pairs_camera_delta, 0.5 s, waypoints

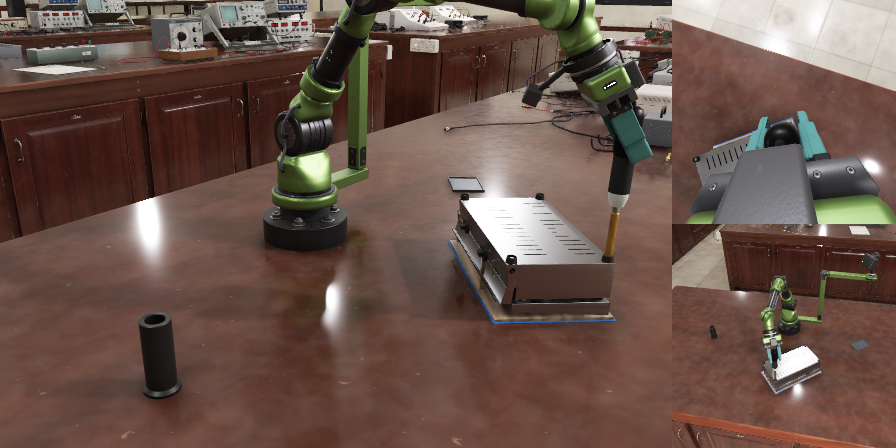R 415 -106 883, 52 83 23, -14 34 -93, 39. Camera 479, 0 -94 -35

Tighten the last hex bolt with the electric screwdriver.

position x=+0 y=+4 z=+2 rotation rx=+0.0 ry=+0.0 rz=+0.1 grip=-10
